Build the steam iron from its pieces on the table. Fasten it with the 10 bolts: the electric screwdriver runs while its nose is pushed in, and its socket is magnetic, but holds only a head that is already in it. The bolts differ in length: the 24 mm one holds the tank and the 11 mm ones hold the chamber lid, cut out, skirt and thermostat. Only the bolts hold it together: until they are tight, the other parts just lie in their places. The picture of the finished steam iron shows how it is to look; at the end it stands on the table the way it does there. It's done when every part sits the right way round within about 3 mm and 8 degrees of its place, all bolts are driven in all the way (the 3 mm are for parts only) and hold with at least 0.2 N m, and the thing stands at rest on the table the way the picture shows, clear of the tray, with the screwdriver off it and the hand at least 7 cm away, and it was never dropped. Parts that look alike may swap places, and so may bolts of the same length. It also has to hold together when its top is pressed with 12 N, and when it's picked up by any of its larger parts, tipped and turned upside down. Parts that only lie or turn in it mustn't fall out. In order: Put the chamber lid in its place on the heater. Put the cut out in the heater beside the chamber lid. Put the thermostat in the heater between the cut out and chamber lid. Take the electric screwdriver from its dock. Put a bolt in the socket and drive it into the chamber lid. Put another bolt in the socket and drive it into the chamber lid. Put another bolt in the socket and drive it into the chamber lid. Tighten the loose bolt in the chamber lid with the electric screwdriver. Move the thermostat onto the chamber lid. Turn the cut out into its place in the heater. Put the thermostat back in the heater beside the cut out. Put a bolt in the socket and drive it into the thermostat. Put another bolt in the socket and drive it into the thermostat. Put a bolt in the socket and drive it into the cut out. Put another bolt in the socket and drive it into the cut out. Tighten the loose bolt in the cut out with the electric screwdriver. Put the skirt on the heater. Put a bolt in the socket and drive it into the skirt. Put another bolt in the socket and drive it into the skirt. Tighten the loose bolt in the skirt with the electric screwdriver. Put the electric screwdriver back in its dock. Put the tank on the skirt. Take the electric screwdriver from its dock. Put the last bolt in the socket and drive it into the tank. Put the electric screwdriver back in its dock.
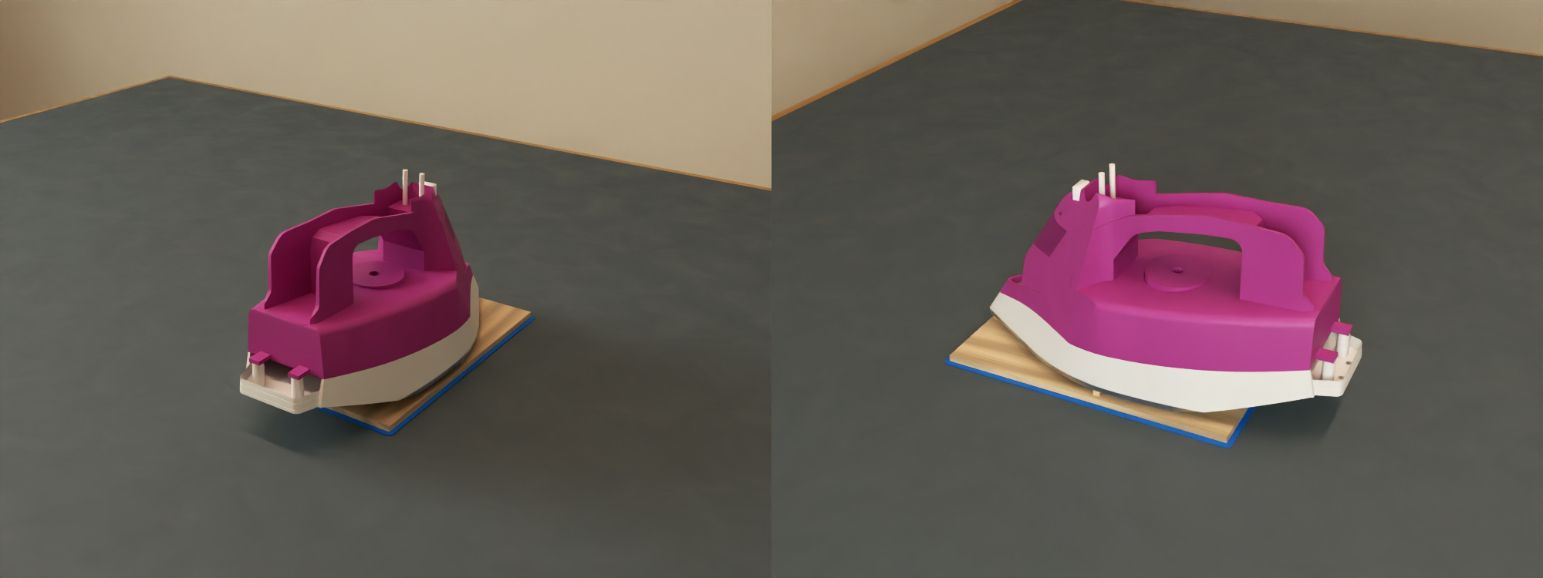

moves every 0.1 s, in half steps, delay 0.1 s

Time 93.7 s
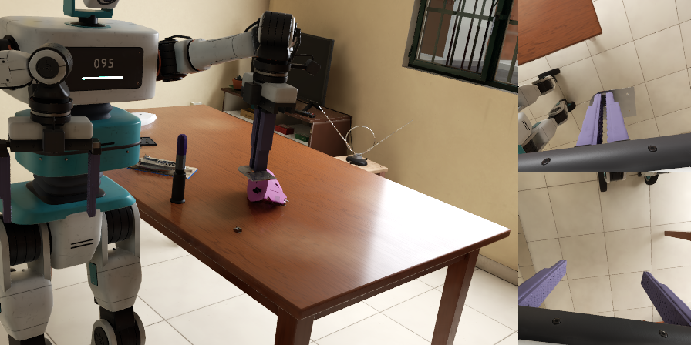C519 R419614500501600501591499542128e346563494 L508596536499600500549501413007e511540610

L500500502 B435500500
B433500499
R498500500 L498498500 B431500498
B429500499
B430500499
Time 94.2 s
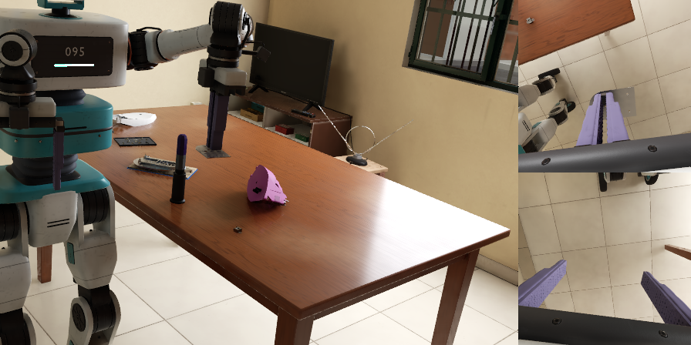C519 R395614527501600501591499542128e322563522 L484596563499600500549501413007e488541637

B431500499
B433500499
B436500499
L502500500 B441500499
R502500500 B446500499
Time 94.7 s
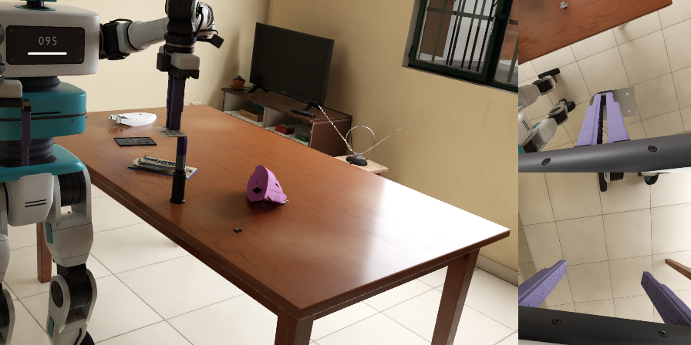C519 R370614555501600501591499542128e297563550 L459595591499600500548500412007e463540665

B451500500
L502502500 B457500500
B464500499
L500502498 B471500499
B479500500
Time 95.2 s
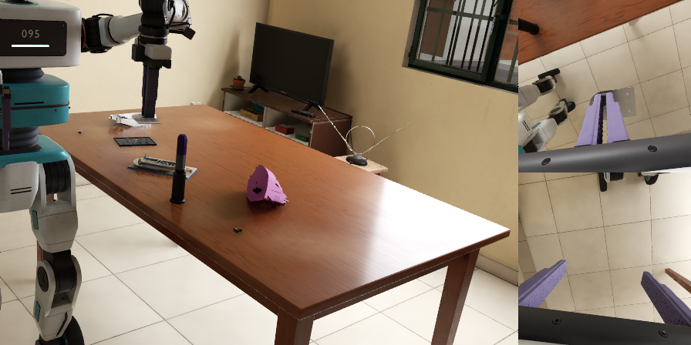C519 R353614575501600501591499541128e280563570 L443595611499600500548500412007e447541684

B487500500
hold
R504502498 L504500500 B500500503
R510502499500498500500 L507500507500498500500 B502500510
R516500503500496500500 L513500515500496500500 B502500517
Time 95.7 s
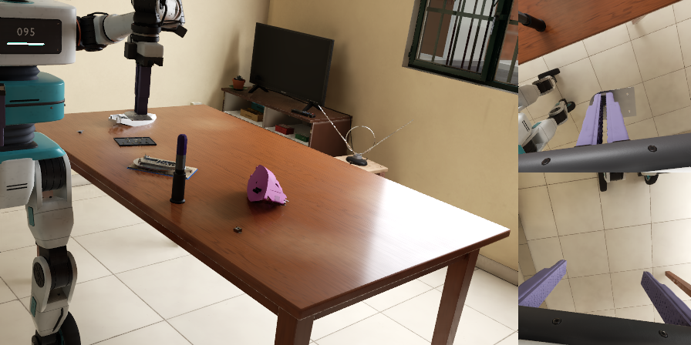C519 R350614579501600501591499542128e277563574 L439595616499600500548501412007e443541689

R521498508500494500500 L514500523500494500500 B502500523
R523500508500494500500 L516500523500494500500 B503501529
R524500506500494500500 L514500523500494502500 B504501536
R526500506500494500500 L516500525500494502500 B505500542
R523500508500494500500 L512500525500494500500 B506500548
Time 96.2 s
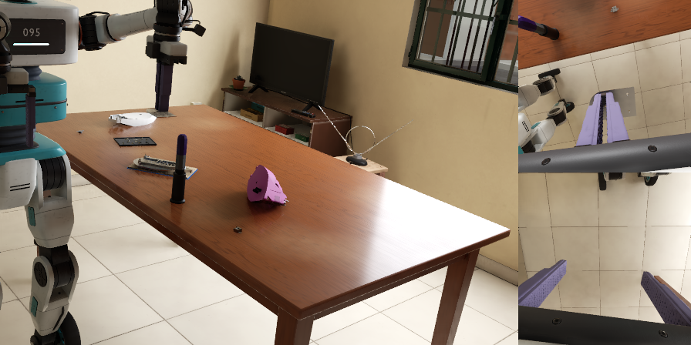C519 R368614583501600501584499554128e296563569 L451595631499600500560500420007e447541705

R519500510500496500500 L510500523 B507500553
R519500510500496500500 L510500523502496500500 B508500558
R519500510500496500500 L508500523502494500500 B508500563
R517500510500496500500 L506500523 B509501568
R515500511498494500500 L504500522500496500500 B509501572
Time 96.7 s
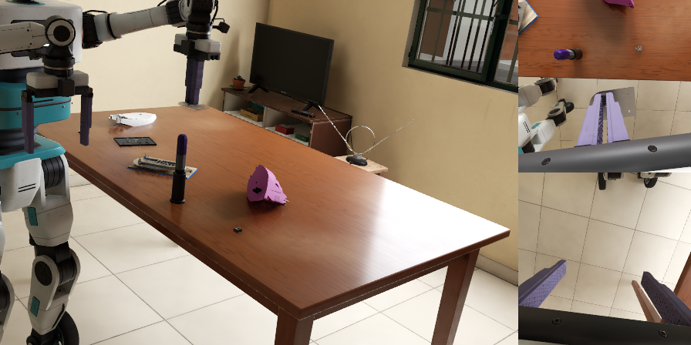C519 R399614594500600502568499574128e332562564 L467596662499600500579501438007e447542733

R513500511 L502500520500496502500e498494520 B510501575
R511500509500496498500 L501498516500496500500 B510501577
R507500507 L499498512 B510501579
R505500506500498500500 L499500510500498500500 B510500582
R505498508 L499500510 B511500583
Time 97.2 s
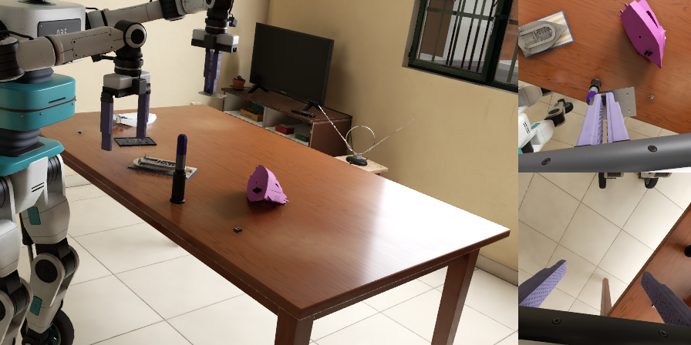C519 R433615619500600502540499592128e378562570 L476596705499600500594500466007e436541768

R503500506500498500500 L499500508500498500500 B511501584
R502500504 L499500506 B511501584
B511501584
B511501583
L500500498 B510501581
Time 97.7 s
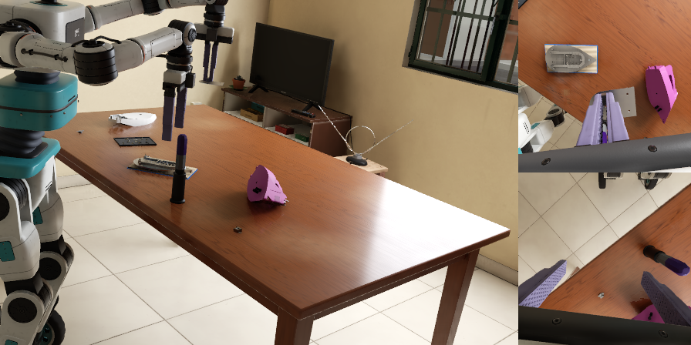C519 R458614654499600501508499600128e422562590 L470596750500600499600500499007e412541796

R498500496 L500500496 B510501579
R499500494500502498500 L503498492 B510501577
R499500492 L505498490500502500500 B510500574
R499500490500502500500 L507500491500504502500 B509500570
R499500486500504500500 L509500489 B508500566
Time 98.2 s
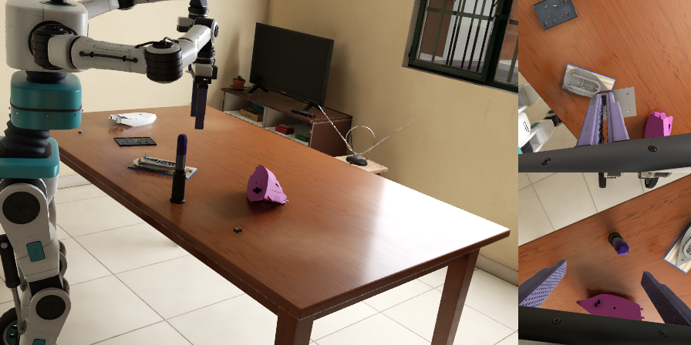C519 R470614690499600501479499598128e454562618 L454595785500600499596500528007e385541812

R499500486500504500500 L511500489500504500500 B508501561
R501500484500504500500 L513500489 B508501557
R501500484500504500500 L515500487502504500500 B507500552
R502500482500504500500 L517500485502504500500 B506500546
R504500476502504500500 L517498483500506500500 B505500540
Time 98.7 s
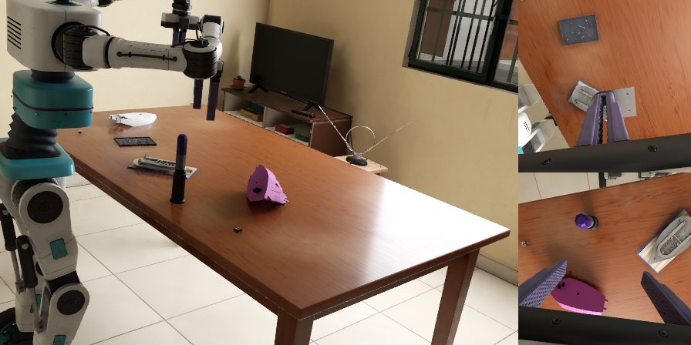C519 R472614716499600500461499592128e472562643 L438596806500600499589501546007e365541818

R504500476500506500500 L519500484500506500500 B504500534
R504500478500506500500 L521500486500506500500 B503500527
R506500478500506500500 L523500484500506500500 B503500521
R506500474500506500500 L523500484500506500500 B502500514
R506500474500506500500 L523500484 B501500508
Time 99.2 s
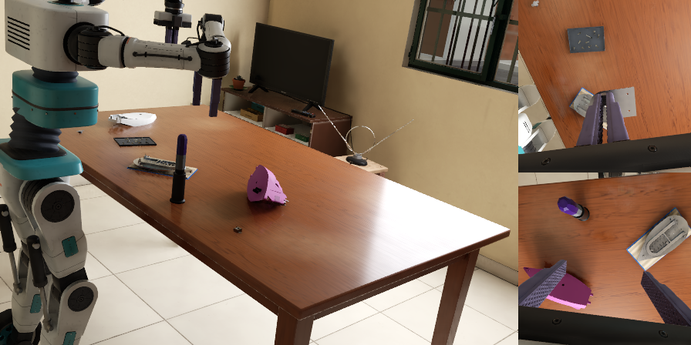C519 R472614726499600501454499589128e479563653 L432595813500600499585501552007e358541817

R506500474500506500500 L524500482500506498500
R504500478500504500500 L521498484500506498500
R503500484500504500500 L515500489
R501500492 L508500495500502500500
hold
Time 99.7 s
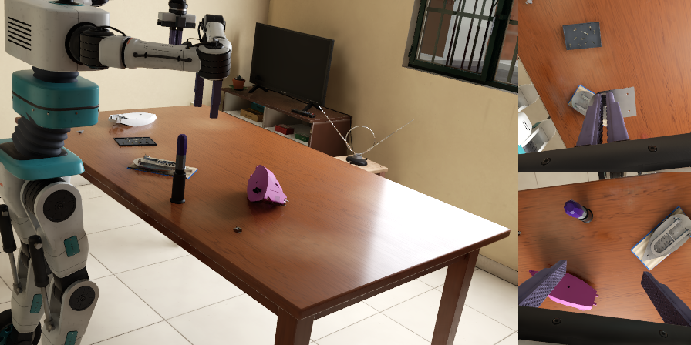C519 R473614722499600501457499590128e479563648 L436595810500600499587500549007e362541814

hold
hold
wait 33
L502500498502498498500
L504502496503494492500
L509502493507486485500
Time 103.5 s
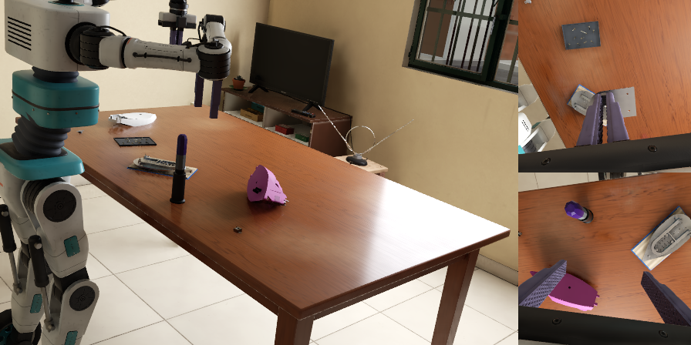C519 R473614721499600501458499591128e479563648 L436596810501600499587500549007e362541814

L513504489512476475500
L517506483513470465500
L520508480514464459500
L520510478512462459500
L520512478509464461500
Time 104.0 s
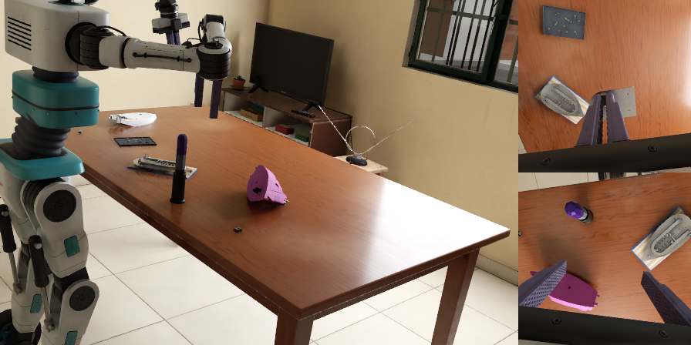C519 R473614721499600501458499591128e479563648 L441597807525596513570472566007e352541819

L518514477505464462500e481498506
L516518475499462462500
L514522473495460463500
L513528469489460467500
L513536465483458468500
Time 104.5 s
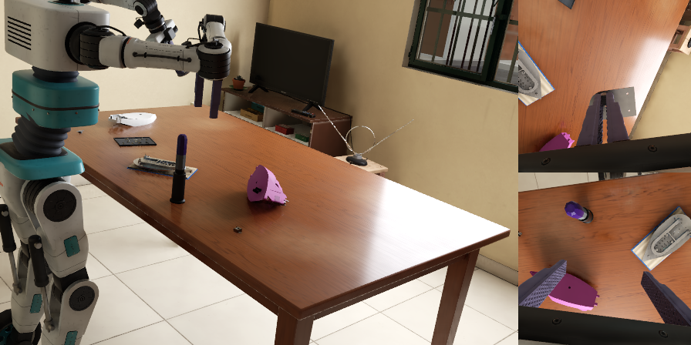C519 R473614721499600501458499591128e479563648 L446601800550581530528452583007e348542821

L511544463478456472500
L508554459472454477500
L508564455465452483500
L508574453461452489500e548550484
L504580450458450494500
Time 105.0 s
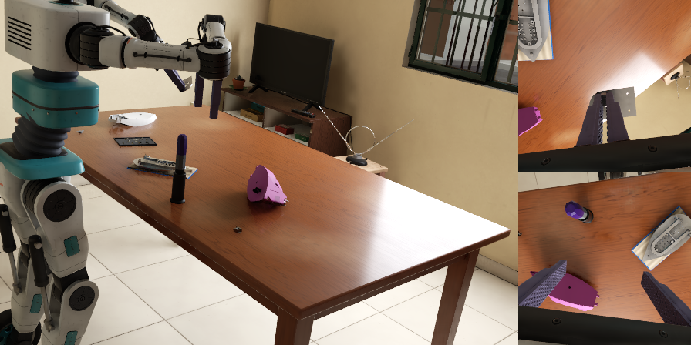C519 R473614721499600501458499591128e479563648 L448614790554576535480471594007e358553819

L498582450456448500500
L496582449455448504500
L492586449455448510500e532560477
Re500498498 L492588451459446514500
L490586453462446519500
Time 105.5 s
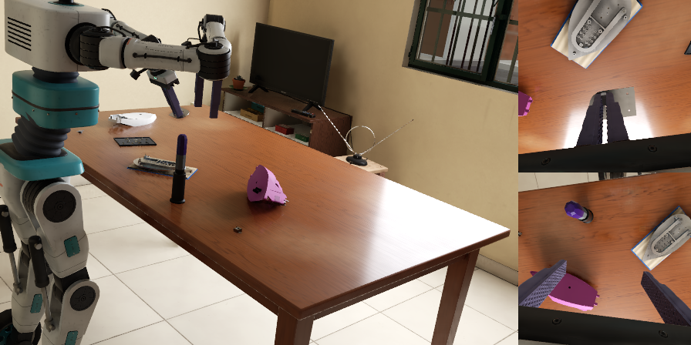C519 R473614722499600501458499591128e479563648 L448637777537590524437506577007e369569814

L490584455466450523500e529556468
L491576459470452523500
L491576461476454524500
L493570465480460520500
L494558475487472515500
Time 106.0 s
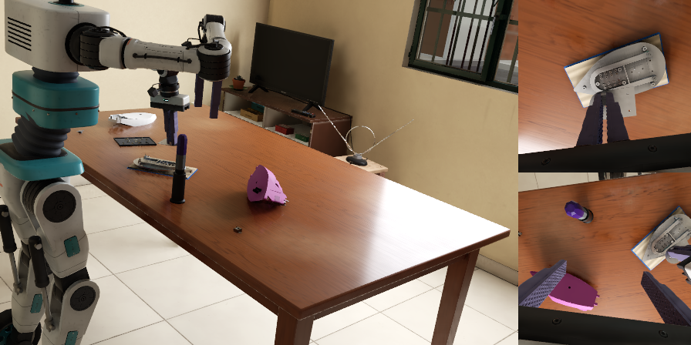C519 R473614721499600501458499591128e479564648 L445660765508599507407505536007e378584804

L497540488493484509500
L498524496
L498512498
L500504500
hold
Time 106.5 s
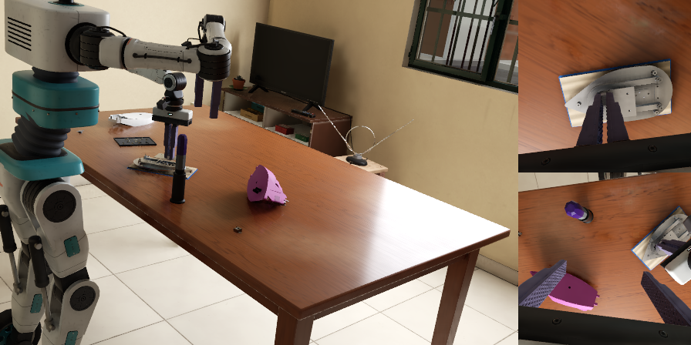C519 R473614721499600501458499591128e479564648 L444670762500600501402499522007e380591799

hold
hold
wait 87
L502504500498498500500
L502508502
L502514502
